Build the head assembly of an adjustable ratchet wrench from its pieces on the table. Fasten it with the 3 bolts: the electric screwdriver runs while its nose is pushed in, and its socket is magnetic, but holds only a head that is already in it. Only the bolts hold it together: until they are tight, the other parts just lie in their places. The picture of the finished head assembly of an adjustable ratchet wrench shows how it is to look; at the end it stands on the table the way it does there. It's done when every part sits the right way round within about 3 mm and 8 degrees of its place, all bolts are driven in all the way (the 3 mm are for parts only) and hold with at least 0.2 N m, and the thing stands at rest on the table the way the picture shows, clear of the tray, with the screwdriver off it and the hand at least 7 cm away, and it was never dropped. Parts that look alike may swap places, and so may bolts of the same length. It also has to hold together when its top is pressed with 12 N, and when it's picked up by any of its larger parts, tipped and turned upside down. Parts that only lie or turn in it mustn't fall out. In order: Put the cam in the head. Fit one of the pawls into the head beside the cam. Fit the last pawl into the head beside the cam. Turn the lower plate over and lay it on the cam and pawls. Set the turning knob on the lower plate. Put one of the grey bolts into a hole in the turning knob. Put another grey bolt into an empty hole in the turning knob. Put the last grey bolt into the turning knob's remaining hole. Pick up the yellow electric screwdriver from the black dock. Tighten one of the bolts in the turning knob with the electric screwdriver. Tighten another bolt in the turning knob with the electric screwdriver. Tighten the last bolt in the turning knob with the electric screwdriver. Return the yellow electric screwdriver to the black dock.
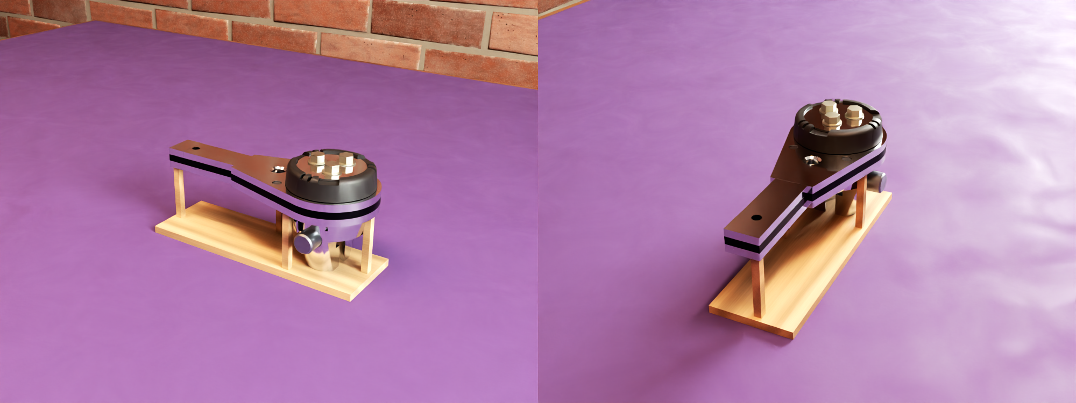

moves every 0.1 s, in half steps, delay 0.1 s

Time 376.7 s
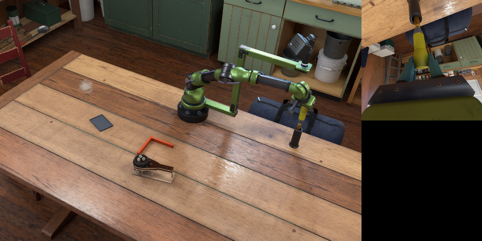C540 R656769603541577550423500564035e562732608

R485438484500502500500e500500500
R474452464501506502500
R455470441500512506500
R444478431499514504500
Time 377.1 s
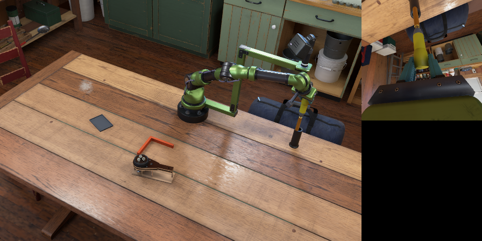C540 R652759598542577549425499566034e562731608

R434488422499518504500
R431494423501518504500
R430498421501518504500
R429500419501518504500
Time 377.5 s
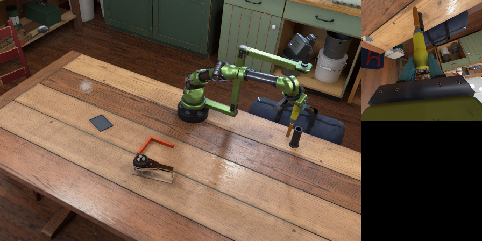C540 R635756580546578542435497576034e552729605

R429502419499518504500
R429502423499518504500
R425500431501518504500
R418500437501518502500
